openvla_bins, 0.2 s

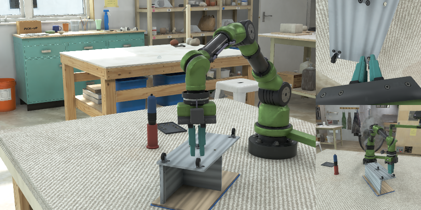R 100 116 1147, 4 99 16, 100 -3 -4, 12. Camera 540, -2 -97 -23

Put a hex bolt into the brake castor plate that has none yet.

128 126 128 128 128 128 33
